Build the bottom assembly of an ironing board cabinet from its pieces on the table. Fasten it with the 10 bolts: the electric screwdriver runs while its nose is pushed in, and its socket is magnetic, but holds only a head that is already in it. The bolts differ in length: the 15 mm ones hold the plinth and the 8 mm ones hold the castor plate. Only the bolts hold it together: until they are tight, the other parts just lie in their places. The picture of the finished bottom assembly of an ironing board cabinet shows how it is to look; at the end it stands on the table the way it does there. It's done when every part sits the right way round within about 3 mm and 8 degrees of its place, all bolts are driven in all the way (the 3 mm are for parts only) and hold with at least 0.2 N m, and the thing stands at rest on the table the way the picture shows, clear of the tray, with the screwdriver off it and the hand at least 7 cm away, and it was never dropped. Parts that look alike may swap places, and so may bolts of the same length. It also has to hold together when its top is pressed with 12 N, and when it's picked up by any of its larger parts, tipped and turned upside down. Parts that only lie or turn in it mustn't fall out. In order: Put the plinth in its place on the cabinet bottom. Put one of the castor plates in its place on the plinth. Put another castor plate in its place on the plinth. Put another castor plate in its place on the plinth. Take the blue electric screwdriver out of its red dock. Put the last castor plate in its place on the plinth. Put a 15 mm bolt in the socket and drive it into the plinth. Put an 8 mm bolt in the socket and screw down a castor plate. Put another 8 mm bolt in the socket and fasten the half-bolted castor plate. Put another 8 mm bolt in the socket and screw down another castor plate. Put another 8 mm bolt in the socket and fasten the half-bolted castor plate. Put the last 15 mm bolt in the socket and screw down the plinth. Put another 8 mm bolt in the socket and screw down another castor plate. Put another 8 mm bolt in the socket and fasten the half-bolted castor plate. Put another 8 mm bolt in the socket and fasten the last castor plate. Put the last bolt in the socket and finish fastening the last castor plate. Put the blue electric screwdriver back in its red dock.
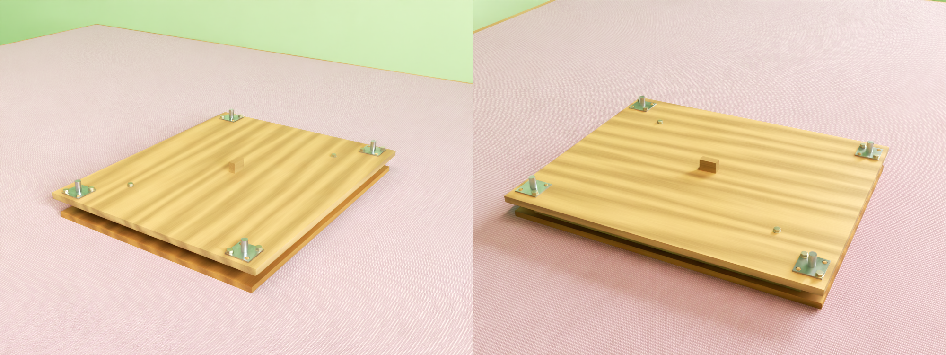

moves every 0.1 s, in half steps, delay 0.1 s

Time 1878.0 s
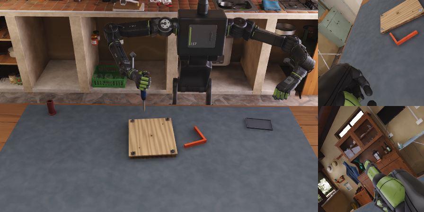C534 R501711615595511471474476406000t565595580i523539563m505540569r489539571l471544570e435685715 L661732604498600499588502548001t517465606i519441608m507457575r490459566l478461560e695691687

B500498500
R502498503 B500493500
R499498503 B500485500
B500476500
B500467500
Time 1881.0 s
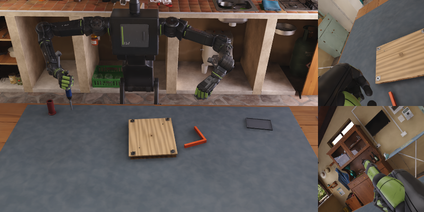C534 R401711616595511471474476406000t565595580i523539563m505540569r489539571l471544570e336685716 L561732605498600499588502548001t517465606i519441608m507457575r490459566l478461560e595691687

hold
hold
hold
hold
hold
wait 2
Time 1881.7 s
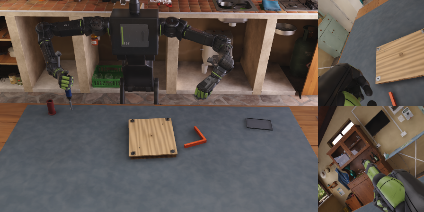C534 R401711616595511471474476406000t565595580i523539563m505540569r489539571l471544570e336685716 L561732605498600499588502548001t517465606i519441608m507457575r490459566l478461560e595691687

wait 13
R499494503
R499488503
R500482504
R498480508
R487480517
R474484527
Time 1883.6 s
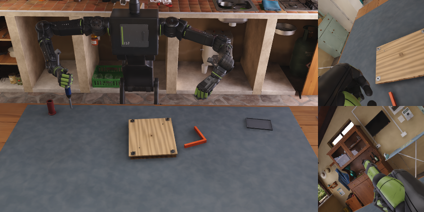C534 R400708617595511471474476406000t565595580i523539563m505540569r489539571l471544570e335683718 L561732604498600499588502548001t517465606i519441608m507457575r490459566l478461560e595691687

R460492541
R445500552
R435506563
R430512569
R428516570
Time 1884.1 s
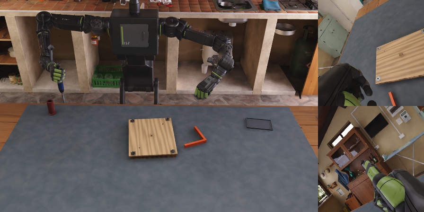C534 R385709631595511470473476407000t565595580i523539563m505540569r489539571l471544570e336671729 L561731605498600499588502548001t517465606i519441608m507457575r490459566l478461560e595691687

R426516571
R426516571
R429516572
R432518569
R435520563
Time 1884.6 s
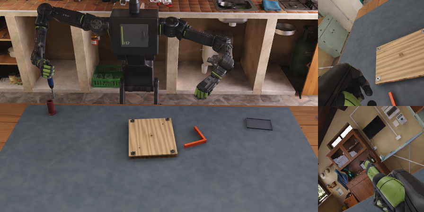C534 R365714650595511470473476407000t565595580i523539563m505540569r489539571l471544570e338662734 L561732605498600499588502548001t517465606i519441608m507457575r490459566l478461560e595691687

R450522552
R463522539
R478522525
R489518513
R499512505
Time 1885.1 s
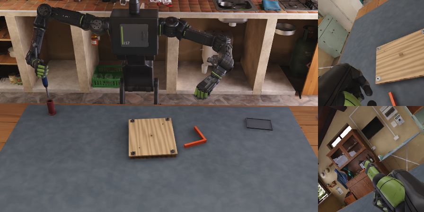C534 R356720659595511471474476407000t565595580i523539563m505540569r489539571l471544570e337664733 L561732605498600499588502548001t517465606i519441608m507457575r490459566l478461560e595692687

R499506503
hold
hold
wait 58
R503498501
R506502499
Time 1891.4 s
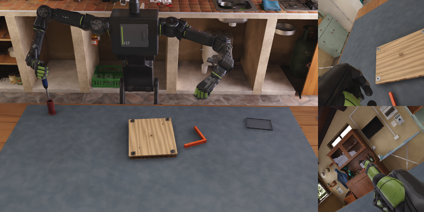C534 R356721659595511471474476406000t565595580i523539563m505540569r489539571l471544570e337665732 L561732605498600499588502548001t517465606i519441608m507457575r490459566l478461560e595692687

R509508495
R509512492
R507520493500500504500
R505528497
R503534501
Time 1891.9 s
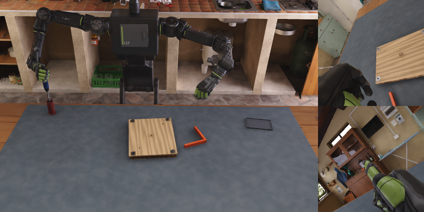C534 R357727657595512471474476406000t565595580i523539563m505540569r489539571l471544570e336669730 L561732605498600499588502548001t517465606i519441608m507457575r490459566l478461560e595692687

R504536502
R502536503
R501536502
R501534502
R502532503
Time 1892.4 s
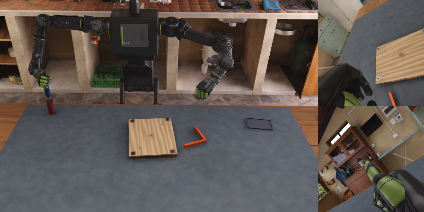C534 R358737657595512471474476406000t565595580i523539563m505540569r489539571l471544570e335677726 L561731605498600499588502548001t517465606i519441608m507457575r490459566l478461560e595692687

R502526503
R501518502
R501508502
hold
hold
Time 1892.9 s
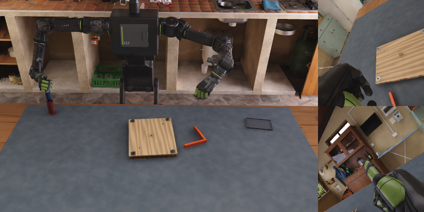C534 R358742657595512471474476406000t565595580i523539563m505540569r489539571l471544570e335681724 L561731605498600499588502548001t517465606i519441608m507457575r490459566l478461560e595691687

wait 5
R501498502
R501500502
R501504502
R501506502
R501506502
R501506502
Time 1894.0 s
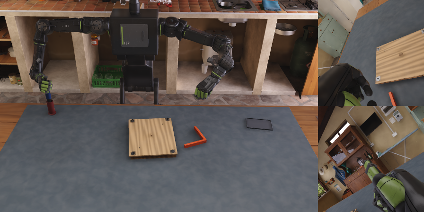C534 R358743657595512471474476406000t565595580i523539563m505540569r489539571l471544570e335682723 L561731605498600499588502548001t517465606i519441608m507457575r490459566l478461560e595691687

R501504502
R502504503
R501502502
R501500502
hold
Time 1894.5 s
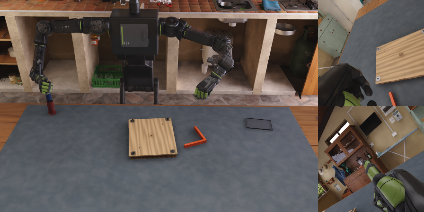C534 R358745657595512471474476406000t565595580i523539563m505540569r489539571l471544570e335683722 L561731605498600499588502548001t517465606i519441608m507457575r490459566l478461560e595691687

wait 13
R501498502500500500500
Ri499502506m500503506r500502504l500502503
Ri499515528m500518529r499516522l499512514
Ri500532538m500539539r498533532l498522519
Ri501534530m500538530r498530523l498518514
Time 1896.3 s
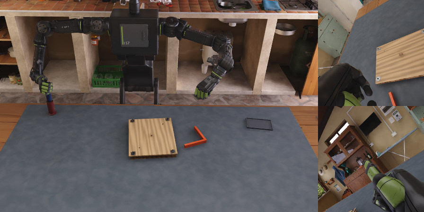C534 R358745657595512471474476406000t564596580i522546583m505550590r489547587l471551581e335684722 L561731605498600499588502548001t517465606i519441608m507457575r490459566l478461560e595691687

Ri501525513m500523510r499519510
Ri501513504m500510502r500512504l499505502
hold
Ri500503500r500504501
hold
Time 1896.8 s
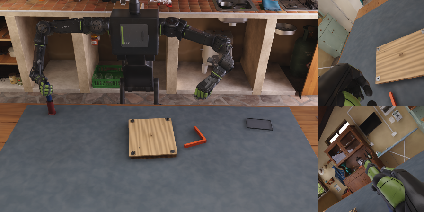C534 R358745657595512471474476406000t564596580i523580605m505584611r487578606l469568591e335684722 L561732605498600499588502548001t517465606i519441608m507457575r490459566l478461560e595692687

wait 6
Ri501506504m500502502
Rt502498502i503526509m500517508r499508504l499503501
Rt504495504i508549500m500545506r496530509l496515507
Rt505494504i509551487m500560491r493554499l490536505
Rt503495503i507535480m500550478r492554484l486544494
